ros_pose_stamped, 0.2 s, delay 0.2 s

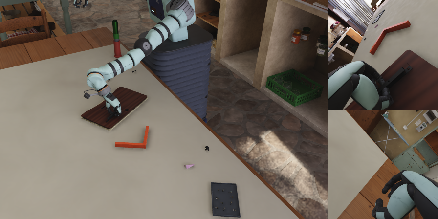R 472 -287 279, -1 0 -100, 100 0 -1, 7, tips 15 25 91, 15 54 92, 5 36 62. L 582 465 15, -1 0 -100, 57 -82 -1, 0, tips 15 -29 90, 16 -45 91, 5 -36 57. Base. Camera 993 1711 1003, -39 -71 -59, -88 48 0
right_pose: {position: {x: 0.4719, y: -0.2866, z: 0.2789}, orientation: {x: -0.706, y: -0.709, z: 0.003, w: 0.001}}
right_gripper: {position: 0.0074}
right_thumb: {thumb_x: 0.0150, thumb_y: 0.0250, thumb_z: 0.0908}
right_index: {index_x: 0.0149, index_y: 0.0539, index_z: 0.0918}
right_middle: {middle_x: 0.0054, middle_y: 0.0362, middle_z: 0.0624}
left_pose: {position: {x: 0.5816, y: 0.4653, z: 0.0150}, orientation: {x: -0.954, y: -0.301, z: 0.007, w: 0.001}}
left_gripper: {position: 0.0000}
left_thumb: {thumb_x: 0.0147, thumb_y: -0.0288, thumb_z: 0.0903}
left_index: {index_x: 0.0157, index_y: -0.0450, index_z: 0.0914}
left_middle: {middle_x: 0.0053, middle_y: -0.0364, middle_z: 0.0570}
base: {forward: 0.0000, left: 0.0000, turn_left: 0.000}

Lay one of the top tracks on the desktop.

right_pose: {position: {x: 0.4719, y: -0.2866, z: 0.2788}, orientation: {x: -0.706, y: -0.709, z: 0.003, w: 0.001}}
right_gripper: {position: 0.0073}
right_thumb: {thumb_x: 0.0150, thumb_y: 0.0251, thumb_z: 0.0908}
right_index: {index_x: 0.0148, index_y: 0.0534, index_z: 0.0917}
right_middle: {middle_x: 0.0054, middle_y: 0.0364, middle_z: 0.0618}
left_pose: {position: {x: 0.5805, y: 0.4655, z: 0.0145}, orientation: {x: -0.954, y: -0.300, z: 0.005, w: 0.001}}
left_gripper: {position: 0.0004}
left_thumb: {thumb_x: 0.0146, thumb_y: -0.0317, thumb_z: 0.0887}
left_index: {index_x: 0.0157, index_y: -0.0430, index_z: 0.0904}
left_middle: {middle_x: 0.0052, middle_y: -0.0364, middle_z: 0.0574}
base: {forward: 0.0000, left: -0.0001, turn_left: 0.000}
